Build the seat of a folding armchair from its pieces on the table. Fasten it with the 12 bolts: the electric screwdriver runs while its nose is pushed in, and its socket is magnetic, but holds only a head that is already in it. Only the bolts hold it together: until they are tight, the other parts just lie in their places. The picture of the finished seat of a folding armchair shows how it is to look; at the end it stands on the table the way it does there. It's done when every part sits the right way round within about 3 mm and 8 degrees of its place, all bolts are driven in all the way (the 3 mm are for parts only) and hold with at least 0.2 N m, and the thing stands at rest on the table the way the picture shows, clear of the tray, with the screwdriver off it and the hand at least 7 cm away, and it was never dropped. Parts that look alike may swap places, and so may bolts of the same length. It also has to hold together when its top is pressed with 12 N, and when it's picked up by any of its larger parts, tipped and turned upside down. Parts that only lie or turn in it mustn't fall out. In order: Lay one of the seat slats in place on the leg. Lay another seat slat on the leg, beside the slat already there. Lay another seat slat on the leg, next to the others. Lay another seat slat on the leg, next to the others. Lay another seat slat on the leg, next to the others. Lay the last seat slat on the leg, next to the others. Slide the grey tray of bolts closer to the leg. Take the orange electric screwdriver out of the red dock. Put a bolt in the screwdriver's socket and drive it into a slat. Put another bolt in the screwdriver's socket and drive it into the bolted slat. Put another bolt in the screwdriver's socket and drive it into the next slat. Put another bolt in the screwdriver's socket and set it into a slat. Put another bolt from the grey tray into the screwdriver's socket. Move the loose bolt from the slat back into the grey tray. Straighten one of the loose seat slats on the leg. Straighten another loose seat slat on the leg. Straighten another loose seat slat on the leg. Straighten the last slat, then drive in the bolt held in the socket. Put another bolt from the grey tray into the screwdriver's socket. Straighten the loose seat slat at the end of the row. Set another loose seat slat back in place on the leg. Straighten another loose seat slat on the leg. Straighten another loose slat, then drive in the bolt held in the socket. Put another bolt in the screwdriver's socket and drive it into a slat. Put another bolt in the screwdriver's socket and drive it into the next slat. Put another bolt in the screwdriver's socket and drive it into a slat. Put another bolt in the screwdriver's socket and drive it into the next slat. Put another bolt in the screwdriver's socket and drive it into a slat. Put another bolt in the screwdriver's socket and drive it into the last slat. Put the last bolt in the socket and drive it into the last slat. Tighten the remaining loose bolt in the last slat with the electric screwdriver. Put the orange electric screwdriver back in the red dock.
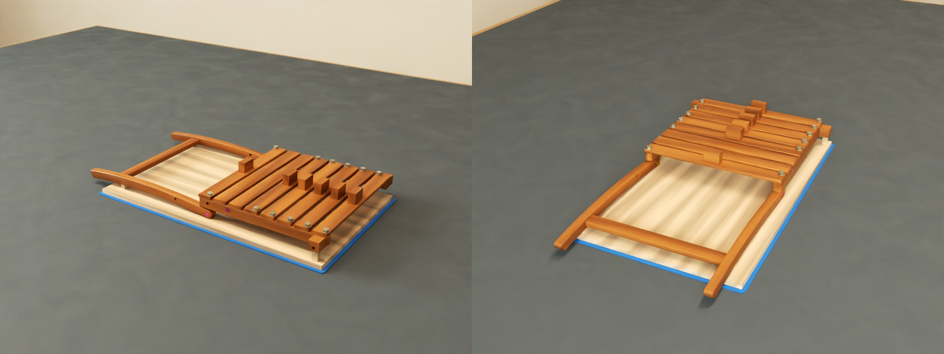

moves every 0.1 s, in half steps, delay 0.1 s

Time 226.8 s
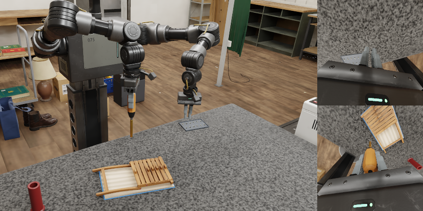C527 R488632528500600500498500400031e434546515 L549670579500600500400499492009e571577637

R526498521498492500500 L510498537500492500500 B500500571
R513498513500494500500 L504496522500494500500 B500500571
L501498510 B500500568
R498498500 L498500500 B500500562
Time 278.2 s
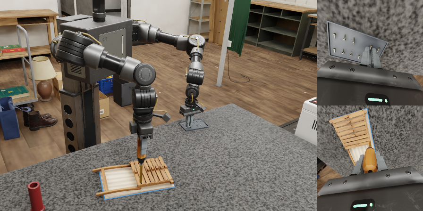C527 R492656478500600500529500404031e436564485 L553703608500600500412500452007e558602659

hold
hold
R500498500
hold
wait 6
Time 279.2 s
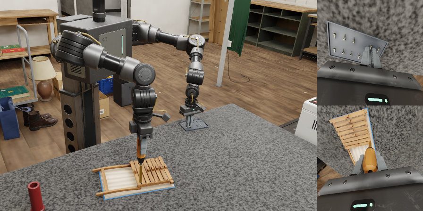C527 R492657478500600500529500404031e435564485 L553703608500600500412500452007e558602659

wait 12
R500500500
hold
L502502500
hold
R500498502
hold
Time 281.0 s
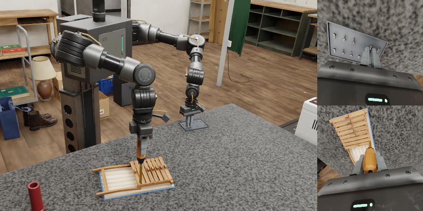C527 R492657478500600500529500404031e435565485 L553703608500600500412500452007e558602659

hold
R500498500
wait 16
L502502500500500500497
R498500500
hold
R500500498 L500502500
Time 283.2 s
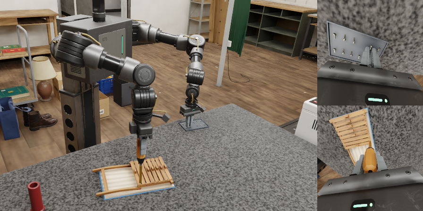C527 R492657478500600500529500404031e435565485 L553703608500600500412500452002e558602659

hold
R502498500 L500502500500500500497
R502498502
R502498504
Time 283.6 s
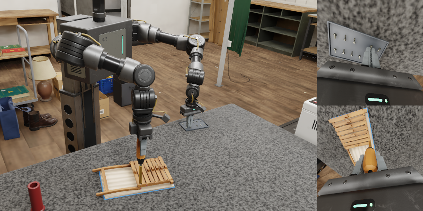C527 R492657478500600500529500404031e435565485 L553703608500600500412500452002e558602659

R500500502 L498502500500500500505
hold
hold
R498498498
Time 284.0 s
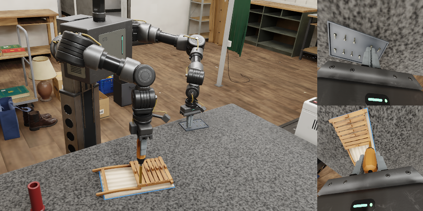C527 R492657478500600500530500404031e435565485 L553703608500600500412500452002e558602659

R500500498
hold
R502500500
R502500502
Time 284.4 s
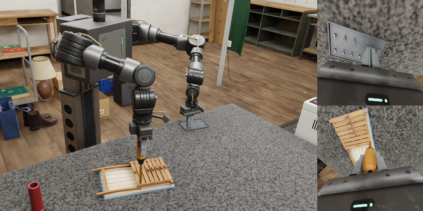C527 R492657478500600500529500404031e436565485 L553703608500600500412500452002e558602659

R502500504
R500500504
R498500502
R496500498
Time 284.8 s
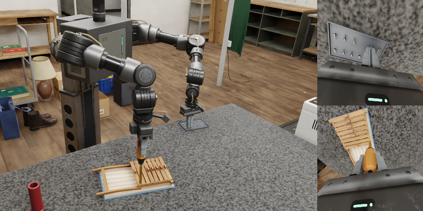C527 R492657478500600499530499404031e435565485 L553703608500600500412500452002e558602659

hold
R500500498
R504500500
hold
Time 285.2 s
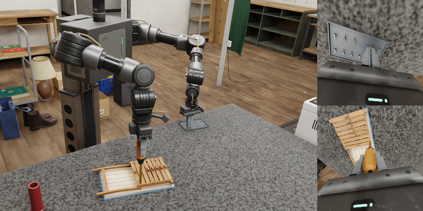C527 R492657478500600500529500404031e435565485 L553703608500600500412500452002e558602659

hold
hold
hold
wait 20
R500504500 L500494500
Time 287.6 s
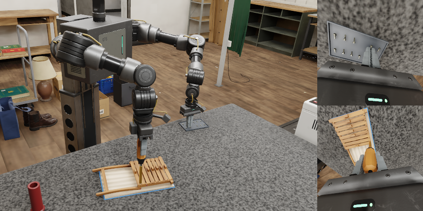C527 R492657478499600500529500404031e436565485 L553703608500600500412500452002e558602659

R500508498 L500482500
R500510500e497516494 L498464496498502500500
R500510500 L495452489494506497500
L484452474486516495500
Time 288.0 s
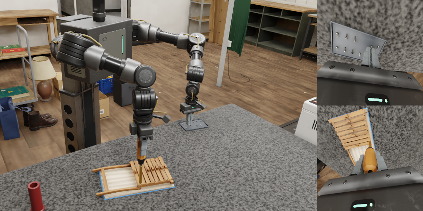C527 R492658478499600499529500404031e436567485 L553697607501600498411500454002e559598660

R498508500 L470464455477526492500
R496508500 L458470435467536489500
L450466423459544488500e504496517
L442464416453548491500
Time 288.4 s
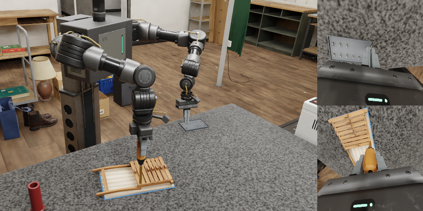C527 R492658478500600499529499404031e435567484 L545690595505597477403500476002e559595663

R500508500 L437466411448546495500
R500506500 L434470413444542498500
R498508502 L434476417441540502500e499564552
L436478421437534506500
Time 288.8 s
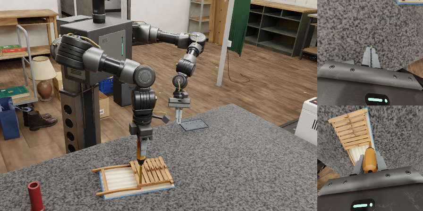C527 R492658478500600499529499404031e435567484 L532684578496582443400499507002e560603670

L440482422435528510500
R498508498 L441490430432524513500
L448488434430522515500
R498506500 L453490445436518516500
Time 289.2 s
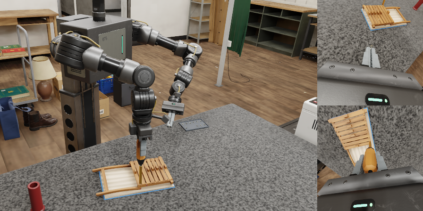C527 R492658478500600500529500404031e435567484 L520681564478549416403499525002e555624678

L461490452444516516500
L468494461456512514500
L479498472469508509500
L489500485483504504500
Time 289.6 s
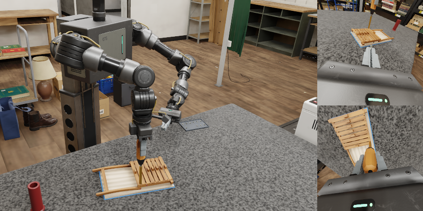C527 R492658478500600499530499404031e435567484 L514679556467519408406500534002e548638676

R498504500 L497500494494502503500
L500500498
hold
hold
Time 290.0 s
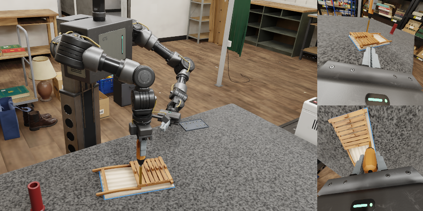C527 R492658478500600499530499404031e435567484 L514679555466516407406500534002e547640675

hold
hold
hold
hold
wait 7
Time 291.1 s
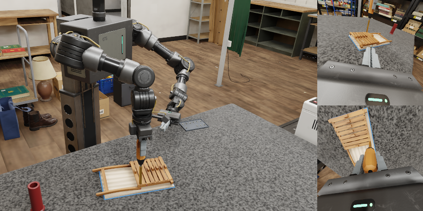C527 R492658478500600499530499404031e435567484 L514679555466516407406500534002e547640675

hold
hold
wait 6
R500496500
R500476502
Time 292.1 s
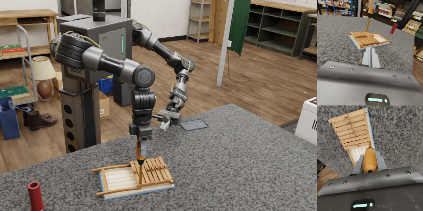C527 R492658478500600500529499404031e435567484 L514679555466516407406500534002e547640675

R498464504
R495468510
R491486513
R491496513
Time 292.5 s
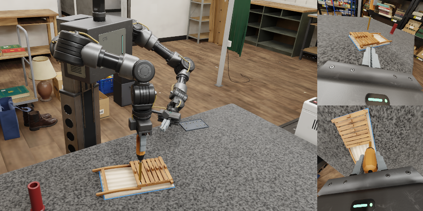C527 R491653480500600500530500404031e433564484 L514679555466516407406500534002e547640675

R491500511
hold
hold
hold
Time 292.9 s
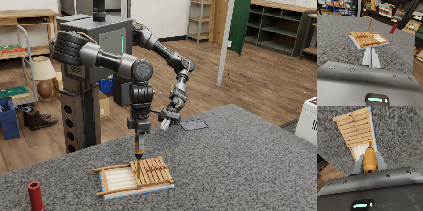C527 R490654481500600500530500404031e432564484 L514679555466516407406499534002e547640675

hold
hold
hold
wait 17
R500490504
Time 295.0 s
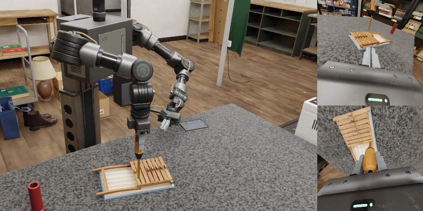C527 R490654481500600500529500404031e432564484 L514679555466516407406499534002e547640675

R501480508
R506458519
R509434529
R514418544e506446523
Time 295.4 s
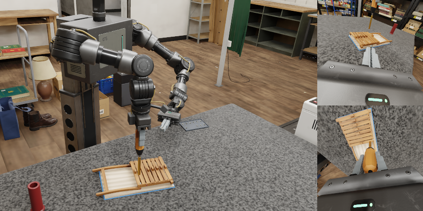C527 R491647484500600500529500404031e432560485 L514679555466516407406499534002e547640675

R520418558e515438530 Le502494496
R527434573
R531456588
R533478596e541468536
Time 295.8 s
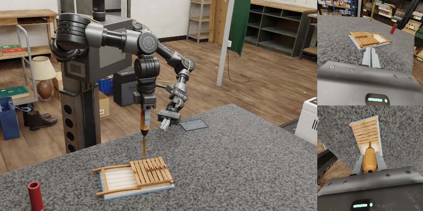C527 R496634498500600499529499404031e437550491 L514679555466516407406499534002e547639675

R536490600e548466543
R534494602
R534496604
R534498604
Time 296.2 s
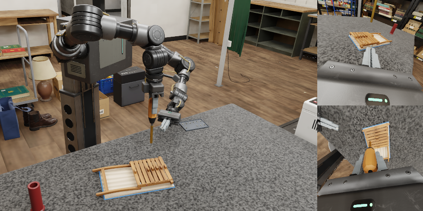C527 R503632518500600499529499404031e447546499 L514679555466516407406499534002e547639675

R536498604e559490548
R536498606
R536494606
R531496596
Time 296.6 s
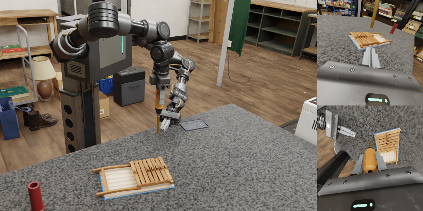C527 R510632539500600499529499404031e459544509 L514679555466516407406499534002e547639675

R526500581
R518506562
R512508545
R505508529
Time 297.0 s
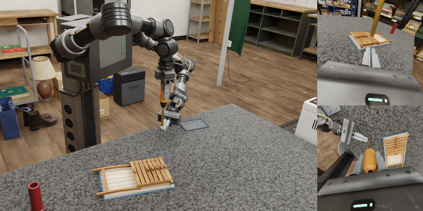C527 R514633553500600500529500404031e467545517 L514679555466516407406499534002e547639675

hold
hold
R500498500
hold
